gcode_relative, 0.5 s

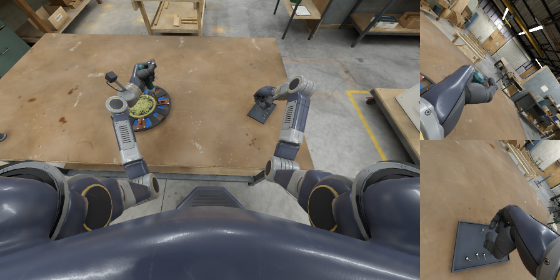R 570 -252 783, 0 0 -100, 88 48 0, 0, tips 18 36 107, 19 59 108, 6 43 74, -10 40 65, -21 39 60. L 622 208 965, 51 -86 -3, -86 -51 -7, 0, tips 34 -65 102, 21 -41 66, 5 -39 66, -9 -34 62, -22 -32 59. Base. Head 0 64. Camera 96 0 1350, 44 0 -90, 0 -100 0

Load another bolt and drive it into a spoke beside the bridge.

T1 G91 G1 X0.0 Y0.0 Z0.0 A0.0 B0.0 C0.0 S0.0
T2 G91 G1 X0.0 Y0.1 Z-2.1
T2 M100 (thumb) 0.7 0.4 1.6
